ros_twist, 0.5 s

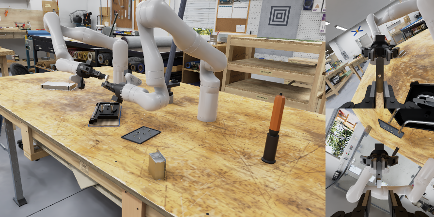R 398 -78 954, 0 100 0, -87 0 -50, 29. L 420 9 917, 0 -100 0, -87 0 -50, 10. Camera 1137 976 1203, -72 -62 -31, -67 74 5

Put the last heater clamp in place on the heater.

right_twist: {linear: {x: 0.003, y: 0.063, z: 0.001}, angular: {x: 0.00, y: 0.01, z: 0.03}}
right_gripper: {position: 0.029}
left_twist: {linear: {x: 0.000, y: 0.000, z: 0.000}, angular: {x: 0.00, y: 0.00, z: 0.00}}
left_gripper: {position: 0.000}
